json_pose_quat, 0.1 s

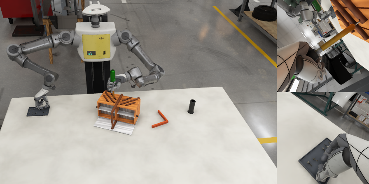R 509 -403 25, 17 14 -97, 30 -95 -9, 1, tips 18 38 123, 19 64 124, 7 47 80, -11 43 71. L 677 67 282, 90 -44 -6, 44 89 6, 0, tips 22 -64 115, 21 -41 73, 6 -39 73, -10 -36 67. Base. Camera 2077 -5 1333, -78 15 -60, 15 99 5
{"right": {"position": [0.509, -0.403, 0.025], "rotation": [0.058, -0.982, -0.148, -0.097], "gripper": 0.001, "thumb": [0.018, 0.038, 0.123], "index": [0.019, 0.064, 0.124], "middle": [0.007, 0.047, 0.080], "ring": [-0.011, 0.043, 0.071]}, "left": {"position": [0.677, 0.067, 0.282], "rotation": [0.671, 0.187, 0.705, -0.135], "gripper": 0.000, "thumb": [0.022, -0.064, 0.115], "index": [0.021, -0.041, 0.073], "middle": [0.006, -0.039, 0.073], "ring": [-0.010, -0.036, 0.067]}, "base": [0.000, 0.000, 0.000]}

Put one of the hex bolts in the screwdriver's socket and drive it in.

{"right": {"position": [0.508, -0.403, 0.026], "index": [0.018, 0.064, 0.124], "middle": [0.007, 0.047, 0.079]}, "left": {"position": [0.676, 0.068, 0.291], "rotation": [0.670, 0.187, 0.706, -0.135], "thumb": [0.025, -0.071, 0.110], "index": [0.022, -0.049, 0.060], "middle": [0.007, -0.048, 0.061], "ring": [-0.011, -0.047, 0.059]}}
